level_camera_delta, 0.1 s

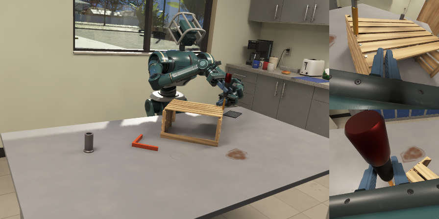R 372 314 1571, 61 51 -61, -69 -2 -72, 29. L 358 422 1673, -68 20 -70, -72 1 70, 6. Base. Camera 589, 2 28 96, 100 -8 0

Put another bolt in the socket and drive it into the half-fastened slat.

R499502500499500500471 L500504500501500499502 B500500500
